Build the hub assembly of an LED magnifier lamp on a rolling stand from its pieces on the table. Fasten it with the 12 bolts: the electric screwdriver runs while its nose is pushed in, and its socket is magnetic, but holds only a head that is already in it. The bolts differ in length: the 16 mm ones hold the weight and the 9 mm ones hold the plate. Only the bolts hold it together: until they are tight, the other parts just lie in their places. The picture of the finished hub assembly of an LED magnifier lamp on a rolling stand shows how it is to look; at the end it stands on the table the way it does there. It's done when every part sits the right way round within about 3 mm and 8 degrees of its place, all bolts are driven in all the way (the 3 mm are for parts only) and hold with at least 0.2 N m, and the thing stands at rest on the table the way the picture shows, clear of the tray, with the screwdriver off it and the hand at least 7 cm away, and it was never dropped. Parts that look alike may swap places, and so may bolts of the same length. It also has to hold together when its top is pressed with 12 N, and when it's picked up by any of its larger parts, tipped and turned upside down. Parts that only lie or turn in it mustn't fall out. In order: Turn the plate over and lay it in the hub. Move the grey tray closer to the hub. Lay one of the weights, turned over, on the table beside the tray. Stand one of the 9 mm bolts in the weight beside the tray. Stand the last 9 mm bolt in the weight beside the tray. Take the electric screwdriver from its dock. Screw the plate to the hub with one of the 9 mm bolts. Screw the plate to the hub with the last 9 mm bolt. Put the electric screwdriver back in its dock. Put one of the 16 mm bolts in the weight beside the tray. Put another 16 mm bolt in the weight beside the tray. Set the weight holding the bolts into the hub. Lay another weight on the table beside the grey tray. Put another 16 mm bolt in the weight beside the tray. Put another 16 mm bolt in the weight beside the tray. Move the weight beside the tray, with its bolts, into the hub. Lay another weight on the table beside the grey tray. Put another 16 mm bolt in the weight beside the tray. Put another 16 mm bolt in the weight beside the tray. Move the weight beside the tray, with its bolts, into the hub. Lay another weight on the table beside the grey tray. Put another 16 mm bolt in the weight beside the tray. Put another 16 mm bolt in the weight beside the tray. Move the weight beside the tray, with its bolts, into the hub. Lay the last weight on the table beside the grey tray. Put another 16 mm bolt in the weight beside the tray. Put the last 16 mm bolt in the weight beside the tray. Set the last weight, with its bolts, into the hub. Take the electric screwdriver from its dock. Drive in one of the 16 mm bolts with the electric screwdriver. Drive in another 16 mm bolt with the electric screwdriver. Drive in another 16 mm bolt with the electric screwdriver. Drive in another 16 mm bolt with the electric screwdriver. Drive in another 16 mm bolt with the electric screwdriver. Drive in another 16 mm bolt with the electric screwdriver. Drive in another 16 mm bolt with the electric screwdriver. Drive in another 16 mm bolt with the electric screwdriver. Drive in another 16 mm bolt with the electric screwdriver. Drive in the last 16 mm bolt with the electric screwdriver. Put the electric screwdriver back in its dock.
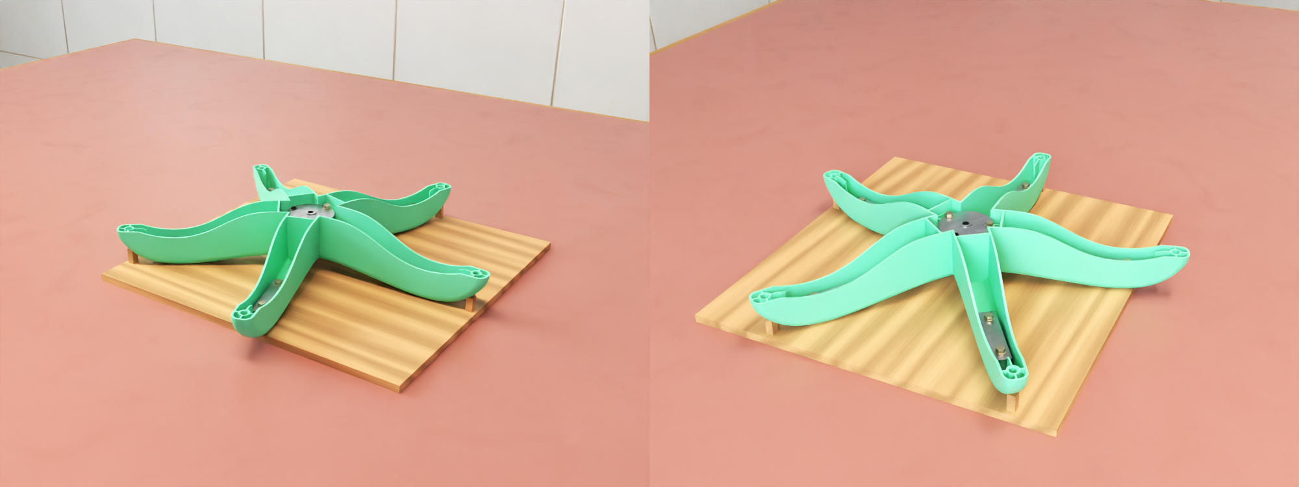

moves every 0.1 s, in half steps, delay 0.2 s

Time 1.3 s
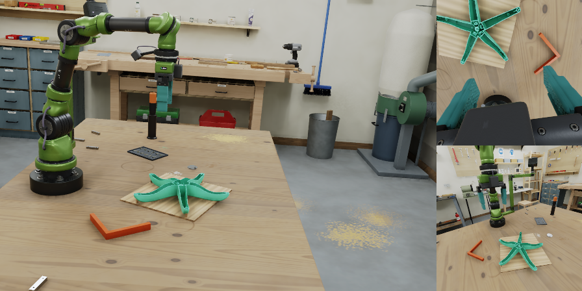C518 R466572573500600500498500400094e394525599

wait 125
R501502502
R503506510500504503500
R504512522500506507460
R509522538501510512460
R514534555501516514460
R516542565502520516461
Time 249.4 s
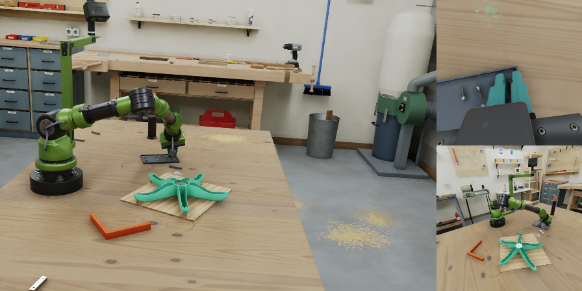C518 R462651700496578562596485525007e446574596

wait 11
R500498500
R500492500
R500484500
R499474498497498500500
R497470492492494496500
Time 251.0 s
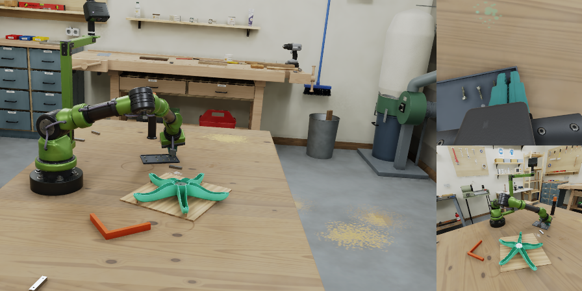C518 R462650700496578562596485525006e446573596

R496470488484490495500
R494474482475484494500
R492480476469478488500e486466528
R493488470465474486500
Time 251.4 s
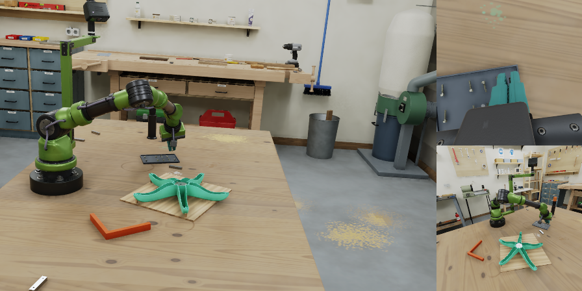C518 R461643698495584555594485532006e444568596

R492492469462474483500
R493494468461474482500
R494496469463474480500
R497498470464474479500
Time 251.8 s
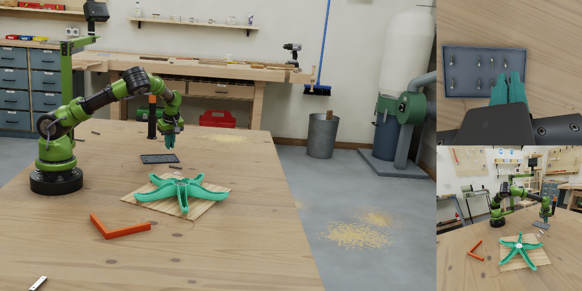C518 R459640691498597525582487555006e439557606

R497498470466476478500
R497500470466476475500
R497502470467476472500
R497502470468476471500
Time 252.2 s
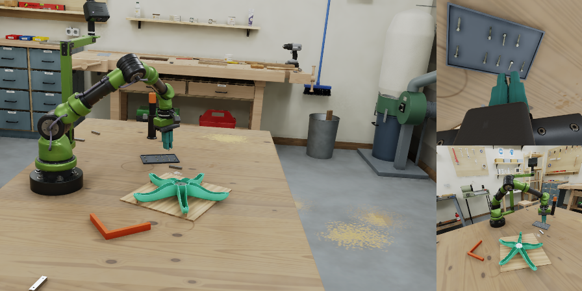C518 R459640684513599500568491573006e432550616

R498504471470476470500
R500506473472474466500
R498508471474476465500e475486534
R500510473476478465500
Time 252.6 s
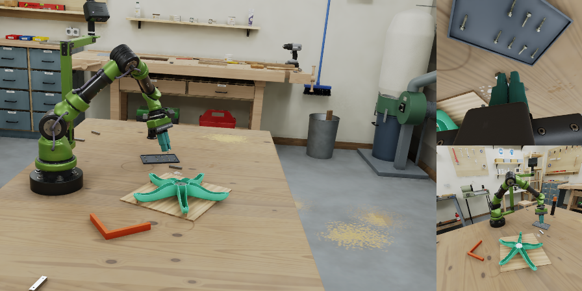C518 R458641677538591483551495586006e425544624

R500514477478480467500
R500518483484482472500
R499524488490488480500
R498522494494494489500
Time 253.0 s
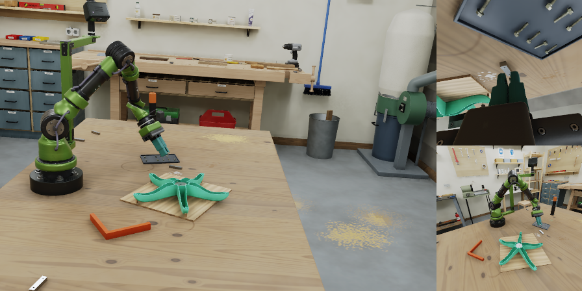C518 R458643673560577477537499593006e422544630

R499518498
R500512500499500498500
hold
hold
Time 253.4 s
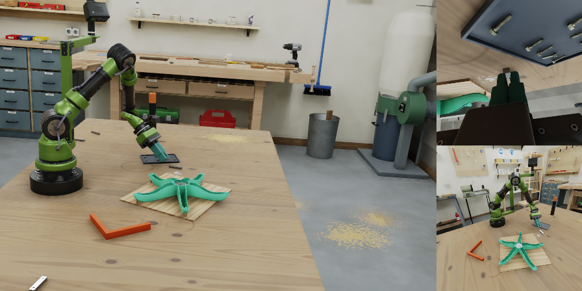C518 R458648672566571477533500594006e422546636

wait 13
R502500499
R505500496500498500500
R510502493500496500500
R514504489500492500500
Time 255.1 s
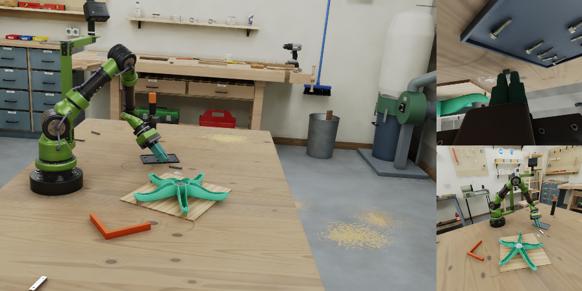C518 R458648671566571477533500594006e422546636

R517506490500492500500
R516508491500494500500
R511510494
R503510498500498500500
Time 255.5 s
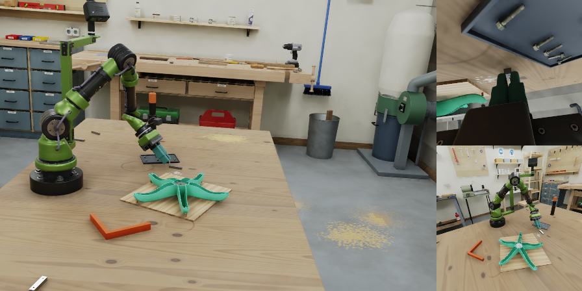C518 R461649669567571480529500596006e423546634

R500508500
R500506500
R500504500
hold
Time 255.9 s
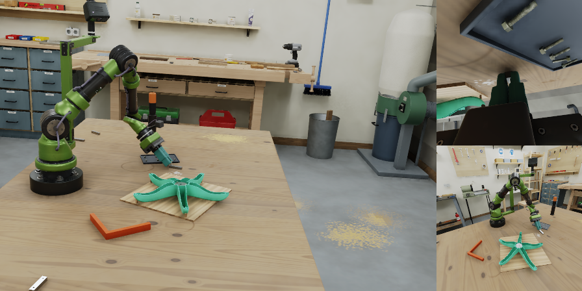C518 R463651669568571481527500596006e424547634

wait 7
R500502500500500500515
R500502500500500500506
hold
hold
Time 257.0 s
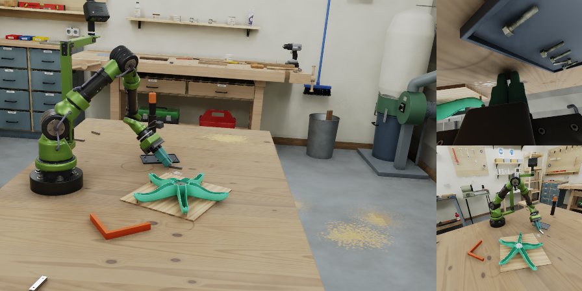C518 R463651669568571481527500596006e424547634

hold
hold
hold
hold
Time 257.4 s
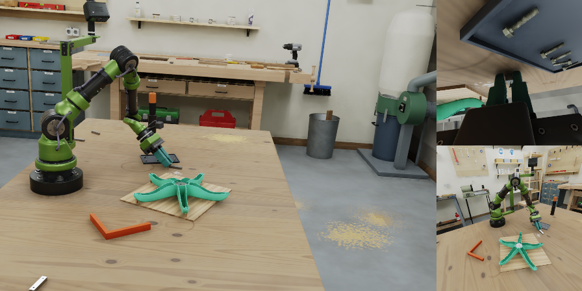C518 R463652669568571481527500596012e424547634

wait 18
R500496500
R500490500
R500482500501500502500
R498474501501502504500e493486480
R498472501503508510500
R496476505506514518500
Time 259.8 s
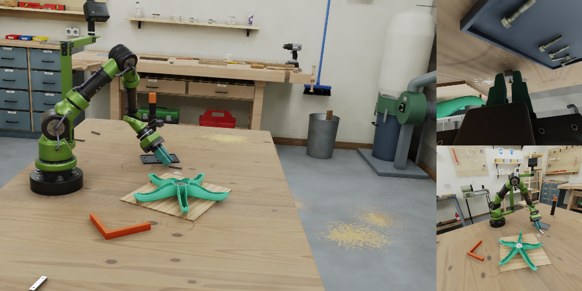C518 R463649669568571482527500596012e423546633

R493486508509520526500
R490494510512526533500
R488498514518528537500
R488500514520528537500
